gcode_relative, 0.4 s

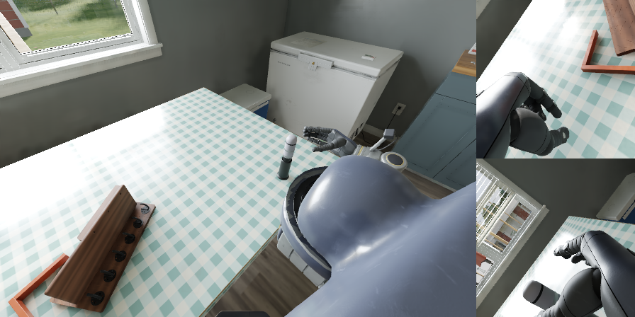R 279 -597 187, 70 71 1, 71 -70 0, 90, tips 15 -6 124, 21 97 127, 4 102 125, -12 101 121, -28 101 104. L 444 399 143, 0 0 -100, -86 50 0, 5, tips 15 -32 125, 16 -61 125, 6 -44 74, -10 -40 66, -22 -39 59. Base. Head -45 45. Camera 89 -58 607, 50 -50 -71, -71 -71 0

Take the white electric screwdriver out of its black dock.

T1 G91 G1 X36.0 Y39.4 Z-19.0 A0.0 B0.1 C4.8 S90.9
T2 G91 G1 X0.0 Y-0.6 Z0.2 A0.0 B0.0 C0.0 S5.2
